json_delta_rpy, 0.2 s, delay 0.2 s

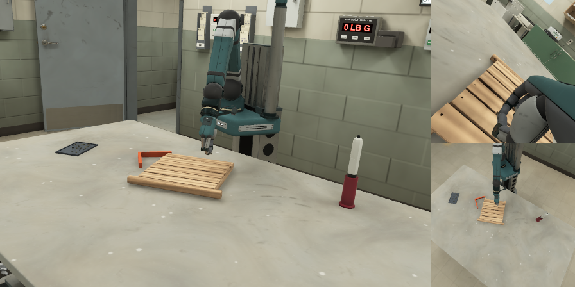R 360 432 63, -3 3 -100, 65 76 0, 0, tips 18 40 106, 19 53 108, 6 44 63. Base. Camera 905 1599 501, -42 -86 -29, -90 42 6

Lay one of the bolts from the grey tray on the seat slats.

{"arm": {"position": {"x": -3.4, "y": 2.2, "z": -0.1}, "rotation": {"roll": 0.4, "pitch": 0.1, "yaw": 0.1}}}
